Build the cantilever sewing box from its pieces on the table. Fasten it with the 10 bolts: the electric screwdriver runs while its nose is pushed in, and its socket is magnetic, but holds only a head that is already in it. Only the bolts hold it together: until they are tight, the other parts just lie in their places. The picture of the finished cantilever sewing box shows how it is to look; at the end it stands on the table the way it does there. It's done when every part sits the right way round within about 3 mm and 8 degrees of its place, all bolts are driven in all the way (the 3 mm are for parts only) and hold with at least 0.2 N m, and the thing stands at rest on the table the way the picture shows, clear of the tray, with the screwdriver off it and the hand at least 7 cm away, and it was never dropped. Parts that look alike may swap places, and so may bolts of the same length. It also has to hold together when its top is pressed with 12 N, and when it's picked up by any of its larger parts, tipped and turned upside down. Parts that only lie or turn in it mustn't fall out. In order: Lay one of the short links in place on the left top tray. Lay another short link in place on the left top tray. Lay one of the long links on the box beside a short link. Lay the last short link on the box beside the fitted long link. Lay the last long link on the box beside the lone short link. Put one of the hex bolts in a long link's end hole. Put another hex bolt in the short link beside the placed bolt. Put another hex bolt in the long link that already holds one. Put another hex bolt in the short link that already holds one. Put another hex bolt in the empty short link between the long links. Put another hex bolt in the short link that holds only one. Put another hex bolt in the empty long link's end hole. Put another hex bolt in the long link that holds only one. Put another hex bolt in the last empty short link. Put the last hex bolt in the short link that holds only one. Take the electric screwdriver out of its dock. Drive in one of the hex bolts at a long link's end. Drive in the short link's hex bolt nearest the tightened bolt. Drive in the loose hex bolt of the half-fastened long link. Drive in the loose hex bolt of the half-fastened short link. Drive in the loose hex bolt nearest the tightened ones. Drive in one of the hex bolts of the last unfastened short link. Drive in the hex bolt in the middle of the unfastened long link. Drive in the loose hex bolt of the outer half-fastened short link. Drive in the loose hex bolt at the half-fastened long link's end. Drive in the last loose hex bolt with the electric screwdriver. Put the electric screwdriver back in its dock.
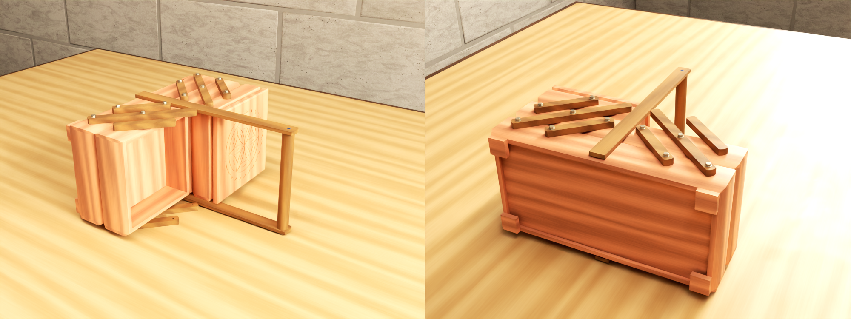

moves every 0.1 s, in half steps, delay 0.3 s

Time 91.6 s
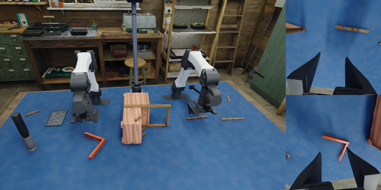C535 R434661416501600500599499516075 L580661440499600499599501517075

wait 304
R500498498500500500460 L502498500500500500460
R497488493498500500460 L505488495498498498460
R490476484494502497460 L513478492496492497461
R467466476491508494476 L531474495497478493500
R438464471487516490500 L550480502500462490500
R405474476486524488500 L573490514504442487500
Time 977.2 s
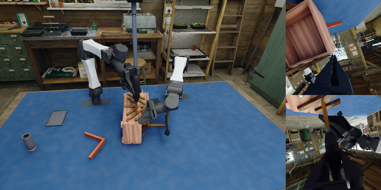C535 R497620417559536428576505565035 L498649406405530495488448416003

hold
hold
hold
hold
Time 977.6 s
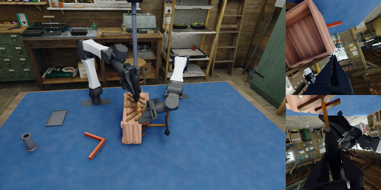C535 R497620417559536428576505565035 L498649406405530495488448416003

hold
hold
hold
hold
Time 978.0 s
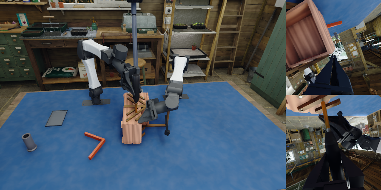C535 R497620417559536428576505565035 L498649406405530495488448416003

hold
hold
hold
hold
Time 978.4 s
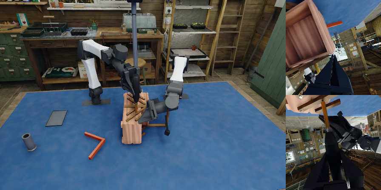C535 R497620417559537428576505565035 L498649406405530495488448416003

hold
hold
hold
hold
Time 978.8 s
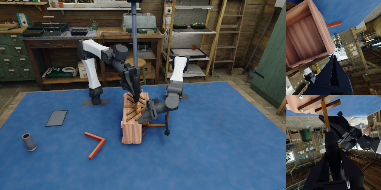C535 R497620417559537428576505565035 L498649406405530495488448416003

hold
hold
hold
hold
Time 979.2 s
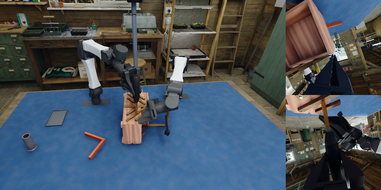C535 R497620417559537428576505565035 L498649406405530495488448416003

hold
hold
hold
hold
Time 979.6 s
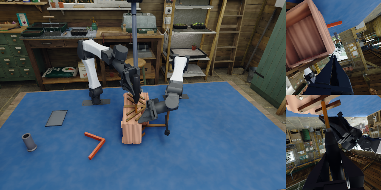C535 R497621417559537428576505565035 L498649406405530495488448416003

hold
hold
hold
hold
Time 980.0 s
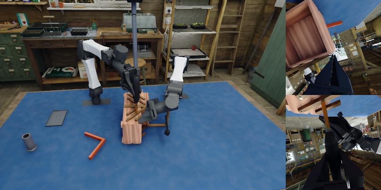C535 R497621417559537428576505565035 L498649406405530495488448416003

hold
hold
hold
hold
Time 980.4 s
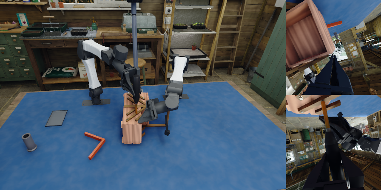C535 R497621417559537428576505565035 L498649406405530495488448416003

hold
hold
hold
hold
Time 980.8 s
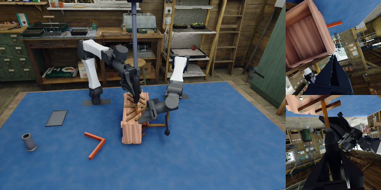C535 R497621417559537428576505565035 L498649406405530495488448416003

hold
hold
hold
hold
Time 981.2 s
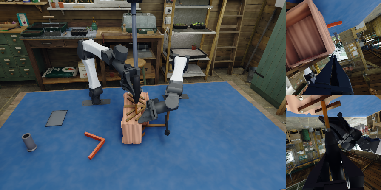C535 R497621417559537428575506565035 L498649406405530495488448416003

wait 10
R480552521519502517500
R490524513511502508500
R498494502500502500500
R503464494491502490500
R506444489484502485500
R508436487484502485500
R508432487482502485500
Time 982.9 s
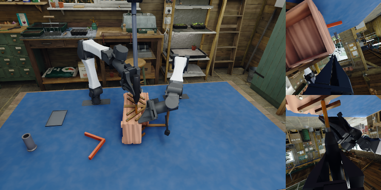C535 R497620417560537428575505565035 L498649406405530495488448416003

R508428487
R508436487
R506444489487502490500
R503450492
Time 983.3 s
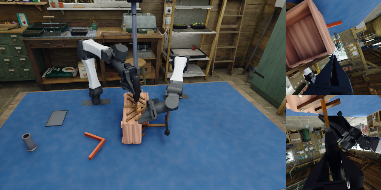C535 R497618417560535428576505565035 L498649406405530495488448416003

R502448502493502493500
R498446514
R496458534495502493500
R494474550497502495500
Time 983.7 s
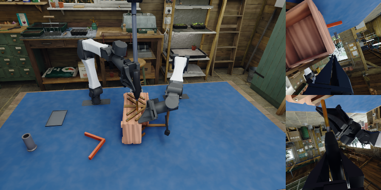C535 R497613417561531427576505565035 L498649406405530495488448416003

R493488554
R493494541
R497488520495506491500
R504478503492506488500
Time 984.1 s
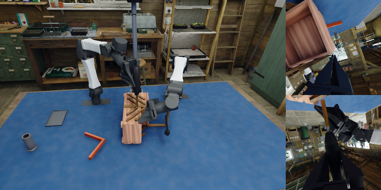C535 R497609422561532428575505566035 L498649406405530495488448416003

R507474493490506486500
R510476491488506486500
R511472494
R513466492
